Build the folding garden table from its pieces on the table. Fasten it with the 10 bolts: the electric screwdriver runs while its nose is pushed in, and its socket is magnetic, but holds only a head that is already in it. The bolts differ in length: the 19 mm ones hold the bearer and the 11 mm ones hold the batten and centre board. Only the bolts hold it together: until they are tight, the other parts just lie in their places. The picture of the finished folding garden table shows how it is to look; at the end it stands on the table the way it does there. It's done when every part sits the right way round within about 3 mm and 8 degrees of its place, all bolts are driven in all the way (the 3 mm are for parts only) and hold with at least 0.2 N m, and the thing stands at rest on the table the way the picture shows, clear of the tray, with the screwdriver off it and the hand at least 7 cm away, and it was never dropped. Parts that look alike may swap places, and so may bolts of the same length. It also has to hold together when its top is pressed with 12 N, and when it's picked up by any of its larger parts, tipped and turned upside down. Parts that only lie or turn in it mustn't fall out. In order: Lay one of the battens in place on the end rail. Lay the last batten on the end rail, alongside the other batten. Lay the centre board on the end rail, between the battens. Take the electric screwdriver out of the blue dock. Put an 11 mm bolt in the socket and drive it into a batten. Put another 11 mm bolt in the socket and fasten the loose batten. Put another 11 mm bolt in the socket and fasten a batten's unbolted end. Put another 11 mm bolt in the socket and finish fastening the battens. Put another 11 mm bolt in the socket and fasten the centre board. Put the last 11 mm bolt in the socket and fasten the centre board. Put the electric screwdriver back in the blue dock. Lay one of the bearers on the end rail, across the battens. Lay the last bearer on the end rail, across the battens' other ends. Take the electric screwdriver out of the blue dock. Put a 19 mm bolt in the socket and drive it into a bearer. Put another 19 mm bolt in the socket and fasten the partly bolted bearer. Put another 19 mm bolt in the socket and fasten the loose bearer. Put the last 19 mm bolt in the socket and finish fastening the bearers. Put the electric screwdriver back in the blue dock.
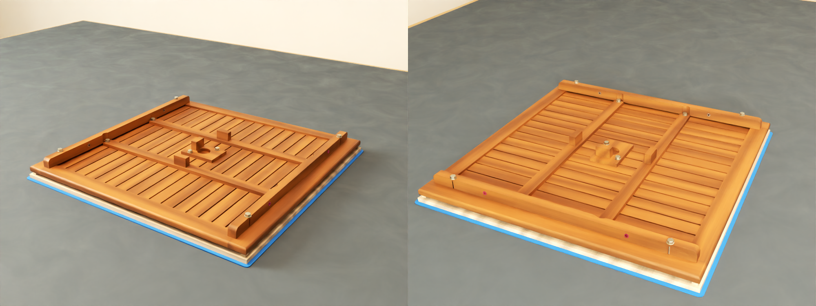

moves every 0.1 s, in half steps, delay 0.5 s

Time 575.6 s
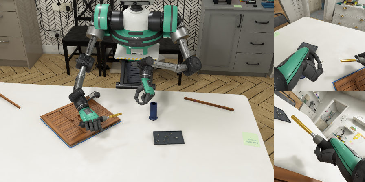C532 R451741538521591464553458426000t536565601i520537570m506535570r491530567l479528567e422705655 L500722574449582474437484576000t519461606i519448608m507455563r490458557l478458552e577707648

Rl498512481 Lt500496498
Rm500508486
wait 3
Lt500496497
hold
Ri501506486
Lt500497499i501504498
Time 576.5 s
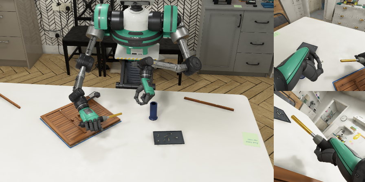C532 R451741538521591464553458426000t536565601i520537570m506535570r491530567l479528566e422705655 L500722574449582474437484576000t519461606i519448608m507455563r490458557l478458552e577707648

Rm499508486
hold
hold
Rl499513480
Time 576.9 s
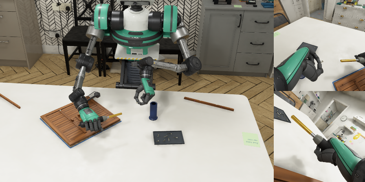C532 R451741538521591464553458426000t536565601i520537570m506535570r491530567l479528566e422705655 L500722574449582474437484576000t519461606i519448608m507455563r490458557l478458552e577707648

Ri500506486
hold
Rm500508486
hold
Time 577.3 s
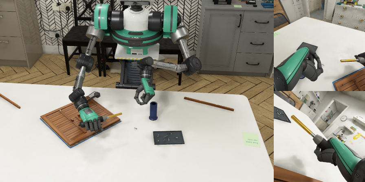C532 R451741538521591464553458426000t536565601i520537570m505535570r491530567l479528566e422705655 L500722574449582474437484576000t519459605i520449608m507455563r490458557l478458552e577707648

hold
hold
hold
Rt499505498
